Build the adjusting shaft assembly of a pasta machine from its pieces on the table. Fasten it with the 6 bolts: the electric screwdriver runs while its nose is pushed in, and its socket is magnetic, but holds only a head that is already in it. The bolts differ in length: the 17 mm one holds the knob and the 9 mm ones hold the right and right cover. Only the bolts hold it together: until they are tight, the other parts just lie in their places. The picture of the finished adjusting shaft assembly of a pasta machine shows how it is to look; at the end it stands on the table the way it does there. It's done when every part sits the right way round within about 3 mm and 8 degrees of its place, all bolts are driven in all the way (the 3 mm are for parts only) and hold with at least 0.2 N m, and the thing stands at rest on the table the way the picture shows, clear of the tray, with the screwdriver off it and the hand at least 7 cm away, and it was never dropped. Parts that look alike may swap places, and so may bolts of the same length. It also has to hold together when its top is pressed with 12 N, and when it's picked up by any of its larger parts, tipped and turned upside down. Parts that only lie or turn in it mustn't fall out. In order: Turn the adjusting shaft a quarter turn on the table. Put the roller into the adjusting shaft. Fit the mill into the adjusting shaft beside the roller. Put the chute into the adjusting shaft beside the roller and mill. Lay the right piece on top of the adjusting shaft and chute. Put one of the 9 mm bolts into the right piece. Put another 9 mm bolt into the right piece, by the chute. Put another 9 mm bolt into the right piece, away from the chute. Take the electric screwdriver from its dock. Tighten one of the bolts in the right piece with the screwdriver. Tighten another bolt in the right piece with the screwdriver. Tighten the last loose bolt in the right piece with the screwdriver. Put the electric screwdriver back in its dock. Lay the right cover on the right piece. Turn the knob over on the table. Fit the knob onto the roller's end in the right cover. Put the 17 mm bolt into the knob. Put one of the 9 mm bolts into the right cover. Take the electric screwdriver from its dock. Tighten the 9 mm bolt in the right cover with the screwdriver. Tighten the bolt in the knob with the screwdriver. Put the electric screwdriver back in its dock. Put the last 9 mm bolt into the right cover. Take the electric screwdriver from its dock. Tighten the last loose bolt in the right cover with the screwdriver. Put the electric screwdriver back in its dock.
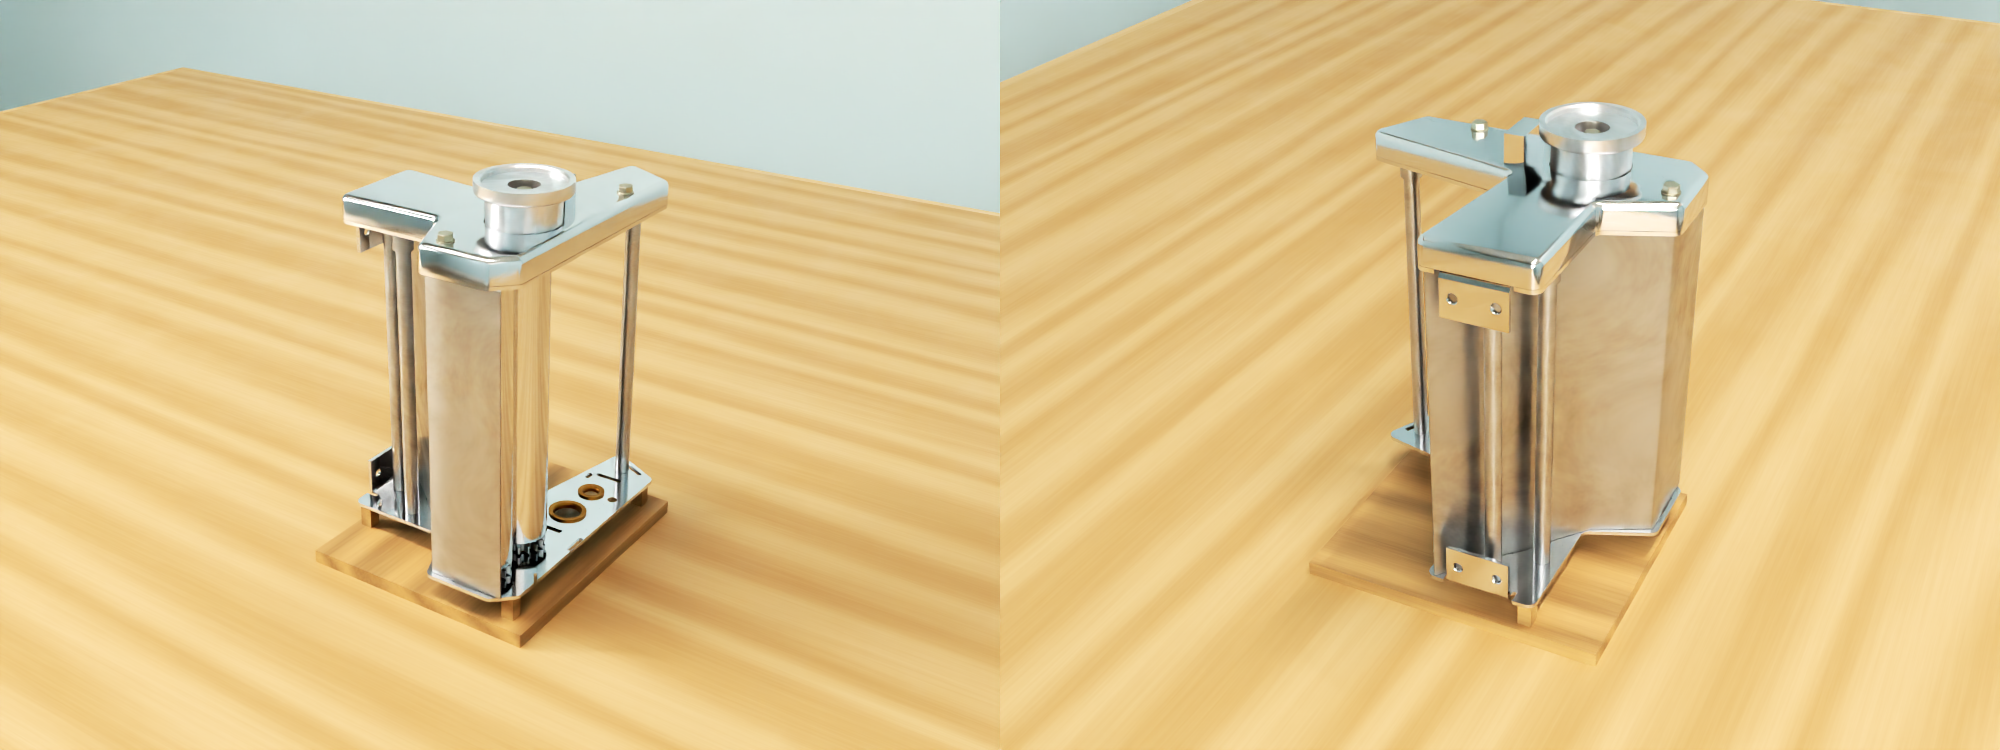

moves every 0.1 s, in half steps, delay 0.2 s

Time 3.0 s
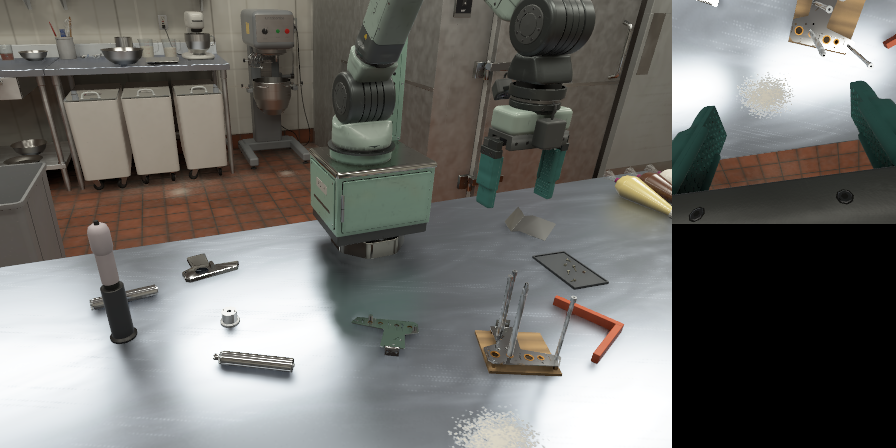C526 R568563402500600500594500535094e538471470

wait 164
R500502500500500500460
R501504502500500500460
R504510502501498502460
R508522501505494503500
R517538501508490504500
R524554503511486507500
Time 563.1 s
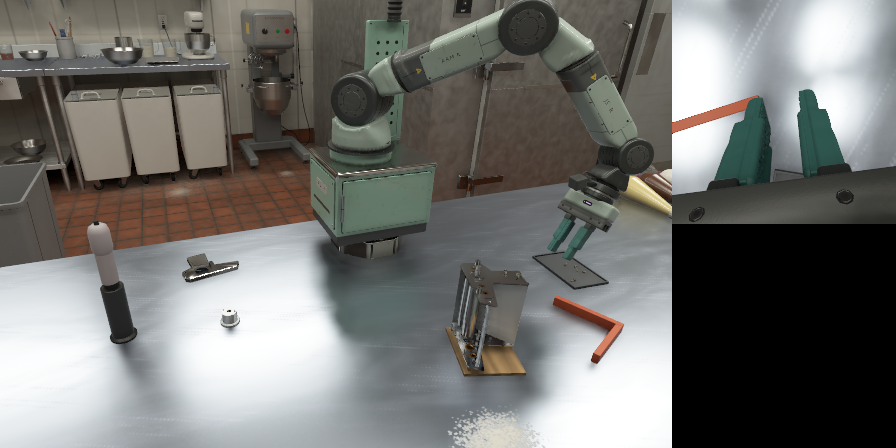C526 R623618458459589483442488580024e591506479

R555548571515488469500
R553546568517488470500
R551544567517488470500
R541534552513490476500
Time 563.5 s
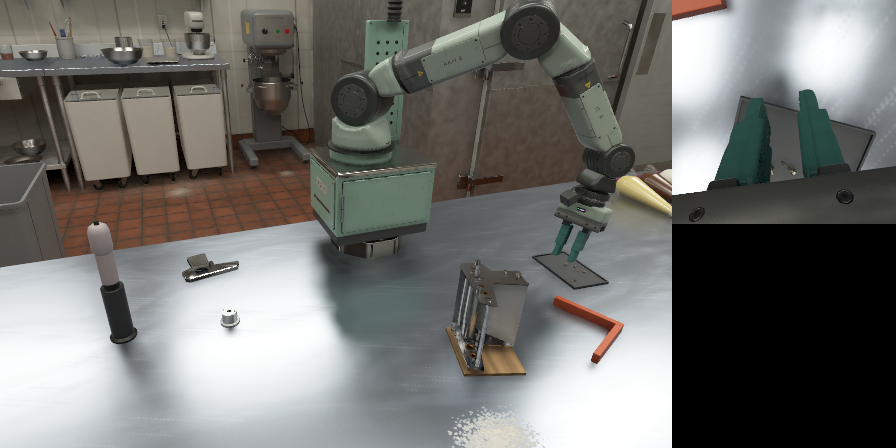C526 R634629473482598492432494573024e593508480

R528524539509492482500
R518516524505496488500
R509506513
hold
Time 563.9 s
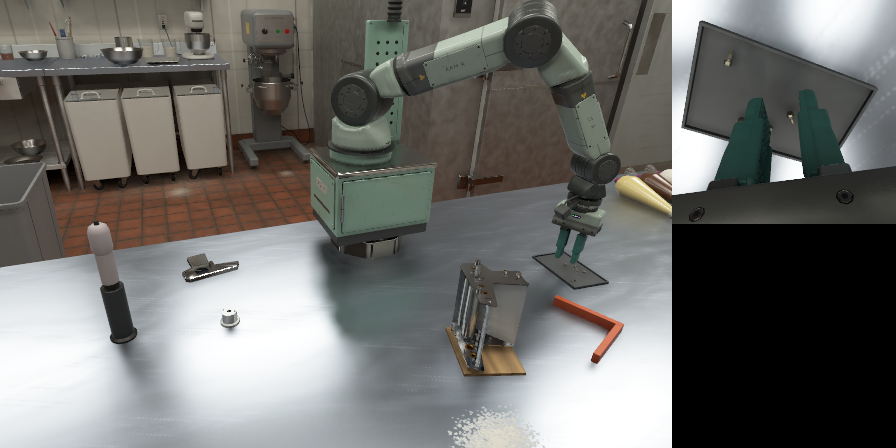C526 R642635484498600499427499568024e594511480

hold
hold
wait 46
R500500500502498499487
R500504500
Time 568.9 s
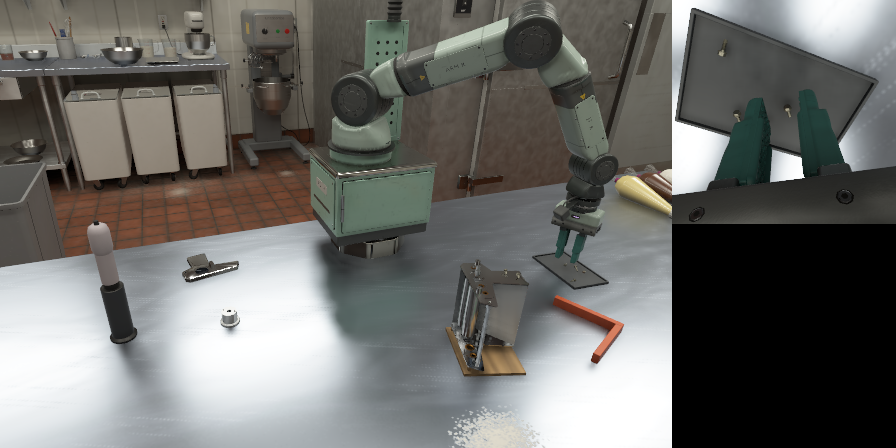C526 R643636485499600500427499568024e595511480

R502508499
R502514499
R499518498500498500500
R498520501
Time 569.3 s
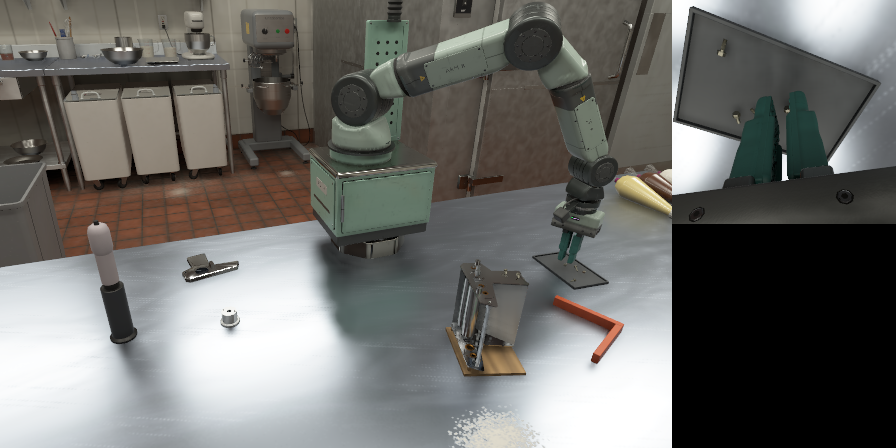C526 R643637485500600501426499567011e595512480

R500520500500498500500
R500514500
R497508500
R498504501
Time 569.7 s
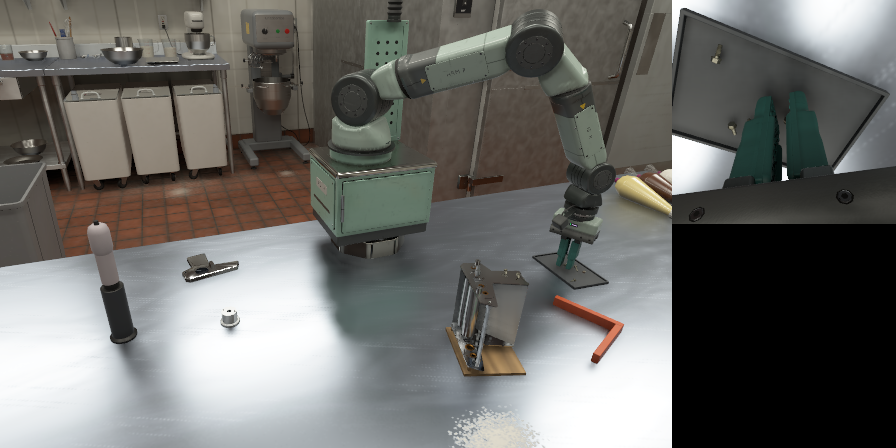C526 R643641484500600501425499566011e596515480

hold
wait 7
R500502500
hold
R502504499
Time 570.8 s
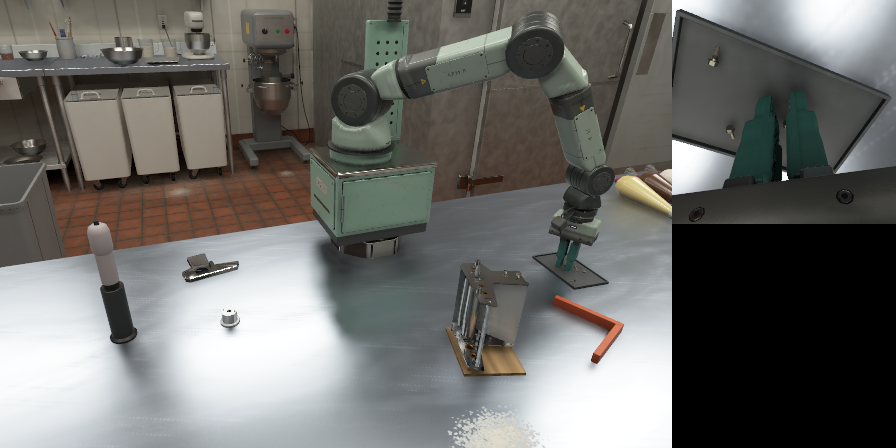C526 R643642485500600501425499566011e596516480

R503504500
R500504500
R500500500
hold
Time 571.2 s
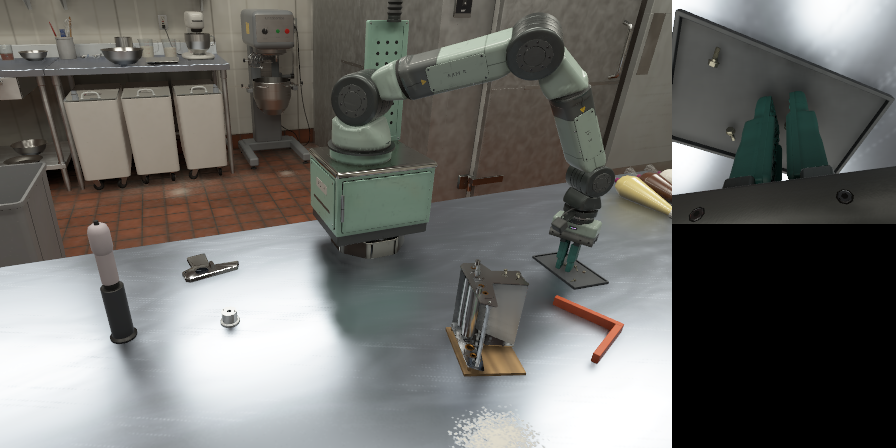C526 R643643484500600501425499566011e597517480

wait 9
R498500501
hold
R500500503
R500500503500498500489
hold
hold
